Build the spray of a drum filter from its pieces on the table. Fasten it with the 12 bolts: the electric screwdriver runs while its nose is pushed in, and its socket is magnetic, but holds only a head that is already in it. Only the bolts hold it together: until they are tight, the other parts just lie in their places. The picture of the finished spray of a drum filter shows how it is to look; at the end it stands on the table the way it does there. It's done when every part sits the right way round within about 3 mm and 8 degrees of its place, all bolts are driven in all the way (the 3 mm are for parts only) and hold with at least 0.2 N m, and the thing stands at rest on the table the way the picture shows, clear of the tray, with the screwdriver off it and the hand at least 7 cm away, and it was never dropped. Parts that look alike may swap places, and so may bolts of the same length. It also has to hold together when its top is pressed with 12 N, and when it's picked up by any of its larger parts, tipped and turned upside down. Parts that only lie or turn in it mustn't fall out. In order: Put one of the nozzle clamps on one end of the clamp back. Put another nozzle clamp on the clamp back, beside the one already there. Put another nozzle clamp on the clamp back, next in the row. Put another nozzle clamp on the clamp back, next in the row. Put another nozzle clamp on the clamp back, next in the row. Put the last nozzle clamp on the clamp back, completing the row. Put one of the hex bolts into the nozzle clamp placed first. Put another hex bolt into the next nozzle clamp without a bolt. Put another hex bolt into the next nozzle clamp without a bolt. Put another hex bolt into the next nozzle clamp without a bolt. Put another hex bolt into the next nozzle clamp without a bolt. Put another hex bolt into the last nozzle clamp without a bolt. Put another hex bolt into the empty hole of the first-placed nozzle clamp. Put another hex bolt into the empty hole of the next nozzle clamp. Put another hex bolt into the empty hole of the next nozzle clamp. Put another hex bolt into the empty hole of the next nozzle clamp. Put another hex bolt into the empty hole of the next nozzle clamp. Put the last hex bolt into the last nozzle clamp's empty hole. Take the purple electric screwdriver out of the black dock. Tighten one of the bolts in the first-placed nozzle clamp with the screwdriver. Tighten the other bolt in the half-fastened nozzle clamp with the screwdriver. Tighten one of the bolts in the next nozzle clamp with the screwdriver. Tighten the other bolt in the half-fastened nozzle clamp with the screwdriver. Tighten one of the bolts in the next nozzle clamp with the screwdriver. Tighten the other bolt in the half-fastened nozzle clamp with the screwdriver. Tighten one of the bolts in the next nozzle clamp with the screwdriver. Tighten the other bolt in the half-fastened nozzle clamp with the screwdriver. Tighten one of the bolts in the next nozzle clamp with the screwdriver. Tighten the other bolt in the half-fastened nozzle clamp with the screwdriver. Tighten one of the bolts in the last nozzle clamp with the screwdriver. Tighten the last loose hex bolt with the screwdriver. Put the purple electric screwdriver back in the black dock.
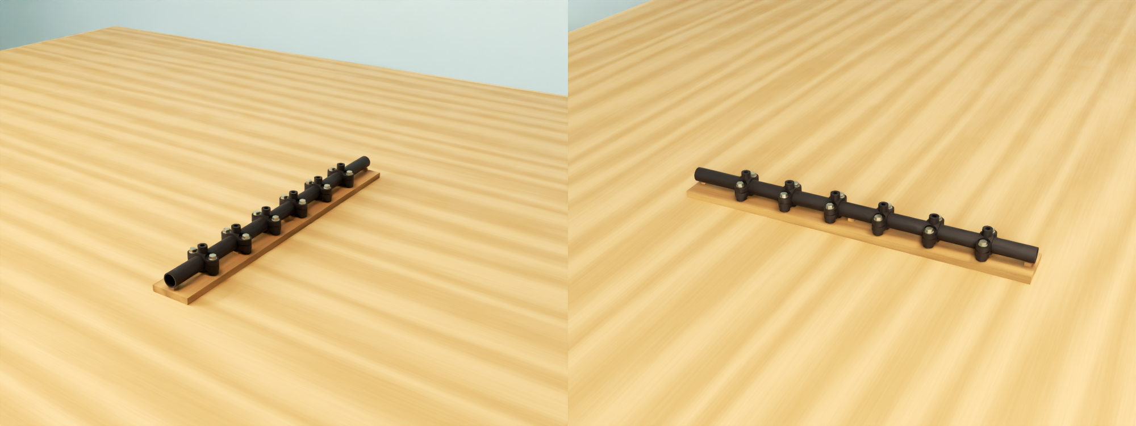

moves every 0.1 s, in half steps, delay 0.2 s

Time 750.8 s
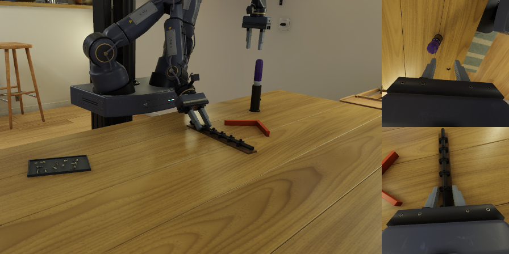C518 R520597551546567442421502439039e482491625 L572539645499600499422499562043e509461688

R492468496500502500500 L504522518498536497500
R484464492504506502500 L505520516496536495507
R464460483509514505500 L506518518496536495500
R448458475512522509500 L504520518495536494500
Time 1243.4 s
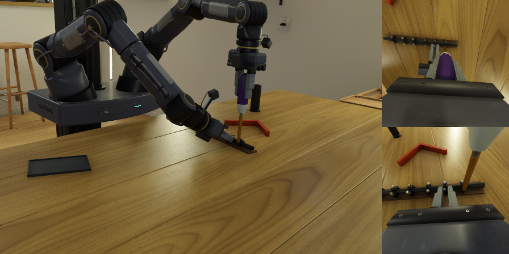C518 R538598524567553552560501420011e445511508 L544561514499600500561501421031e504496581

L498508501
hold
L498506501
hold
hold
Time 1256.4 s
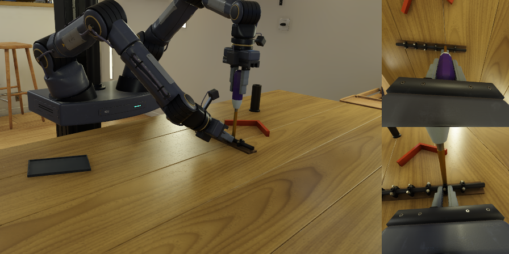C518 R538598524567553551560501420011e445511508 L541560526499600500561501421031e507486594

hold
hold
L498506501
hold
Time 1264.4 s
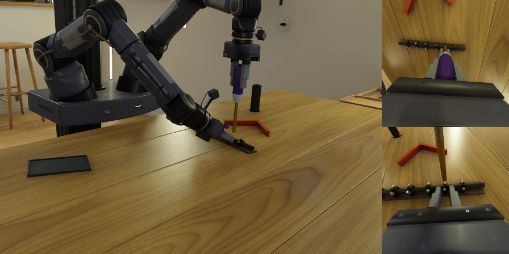C518 R538597523567553551560501420020e444510508 L541556526499600500561501421032e508485596

R467488513
R461494538
R469500545
R484504535
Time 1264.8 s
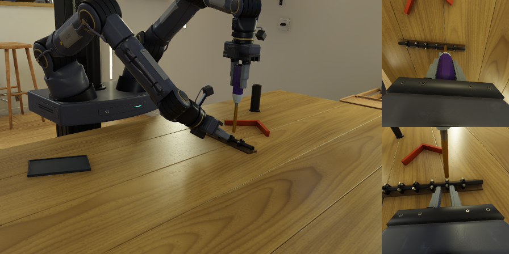C518 R532595525567553551560501420020e440505506 L541556526499600500561501421032e508485596

R500508523 L496498498
R509510518 L491498495
R511508511 L481496489
R508506507 L474496483
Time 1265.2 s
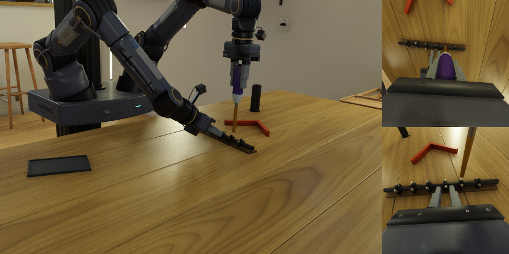C518 R530596531567553551560501420020e440505506 L541556525499600500561501421032e508486596

R504504505 L474496483
L481496489
L490496497
hold
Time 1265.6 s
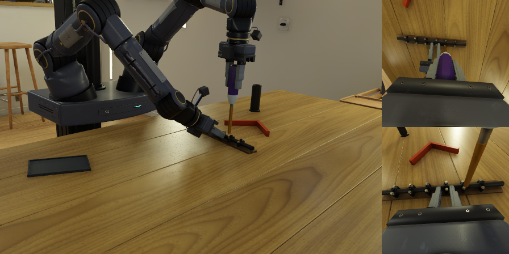C518 R532598533567553551560501420020e441507507 L536556522499600500561501420032e506486593

hold
R498498501500500500489
hold
hold
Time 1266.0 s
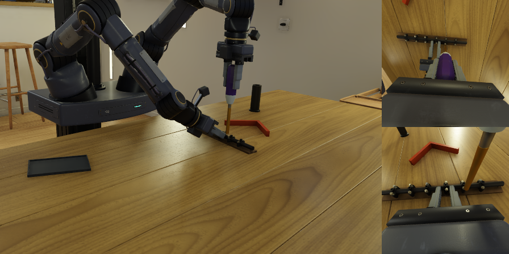C518 R532598533567553551560501420020e441507507 L535556521499600500561501421032e506486593

hold
R498500501500500500497
hold
R500502503
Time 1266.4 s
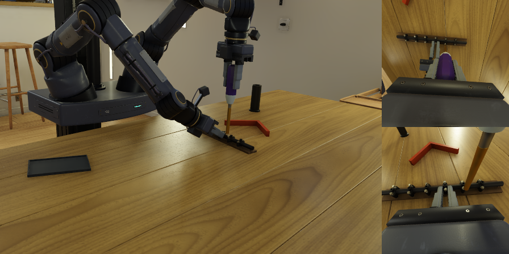C518 R532598533567553551560501420011e441507507 L535556521499600500561501421032e506486593

hold
hold
hold
hold
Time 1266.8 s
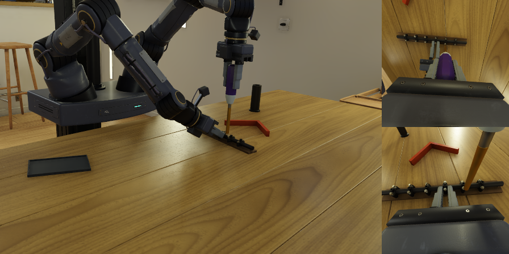C518 R532598533567553552560501420011e441507506 L535556521499600500561501421032e506486593

hold
hold
hold
hold
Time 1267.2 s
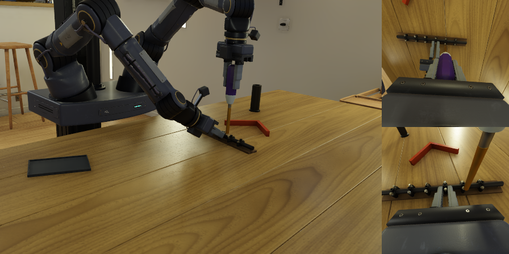C518 R532598533567553552560501420011e441507506 L535556521499600500561501421032e506486593

hold
hold
hold
hold
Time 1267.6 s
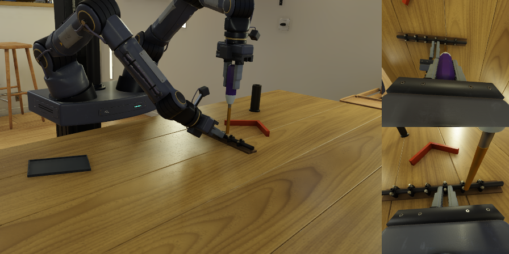C518 R532598533567553552560501420011e441507506 L535556521499600500561501421032e506486593

hold
hold
hold
hold
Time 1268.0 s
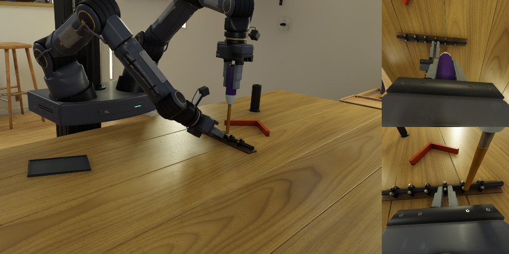C518 R532598533567553552560501420011e441507506 L535556521499600500561501421032e506486593

hold
hold
hold
hold
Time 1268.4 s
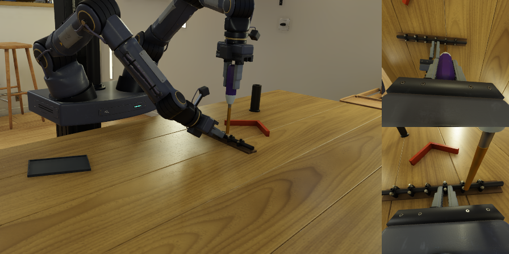C518 R532598533567553552560501420011e441507506 L535556521499600500561501421032e506486593

hold
hold
hold
hold
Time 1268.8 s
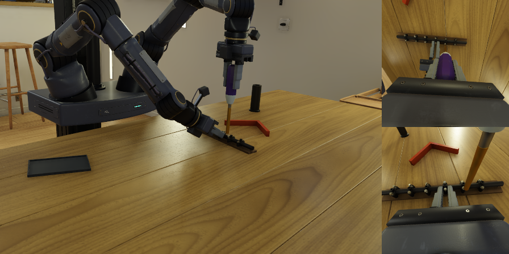C518 R532598533567553552560501420011e441507506 L535556521499600500561501421032e506486593

hold
hold
hold
hold
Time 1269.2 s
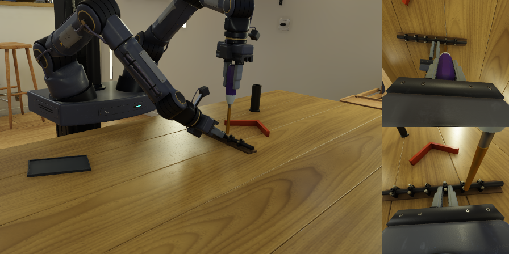C518 R532598533567553552560501420011e441507506 L535556521499600500561501421032e506486593

hold
hold
hold
hold
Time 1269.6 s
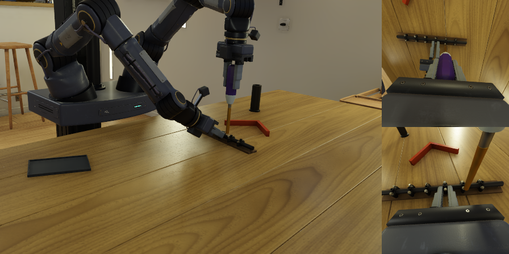C518 R532598533567553552560501420011e441507506 L535556521499600500561501421032e506486593

hold
hold
hold
hold
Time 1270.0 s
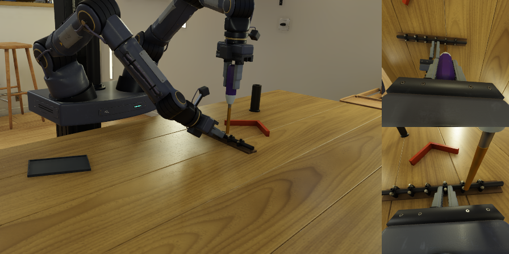C518 R532598533567553552560501420011e441507506 L535556521499600500561501421032e506486593

hold
hold
hold
hold
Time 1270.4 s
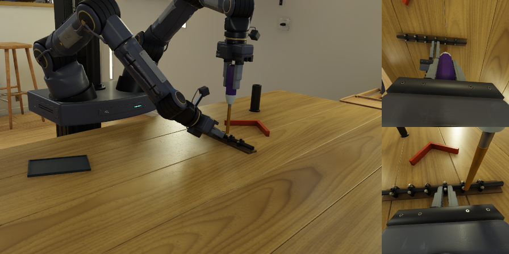C518 R532598533567553552560501420011e441507506 L535556521499600500561501421032e506486593

hold
hold
hold
hold
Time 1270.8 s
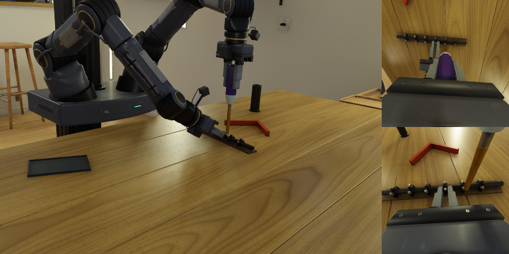C518 R532598533567553552560501420011e441507506 L535556521499600500561501421032e506486593

hold
hold
hold
hold
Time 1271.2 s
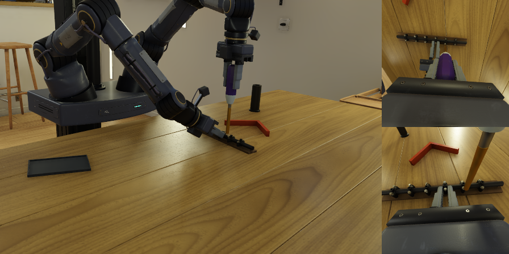C518 R532598533567553552560501420011e441507506 L535556521499600500561501421032e506486593

hold
hold
hold
hold
hold
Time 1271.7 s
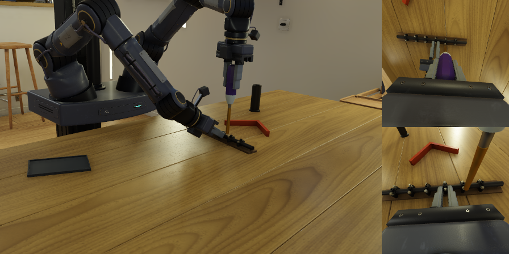C518 R532598533567553552560501420011e441507506 L535556521499600500561501421032e506486593

hold
L500498503
L502498506
L503498510
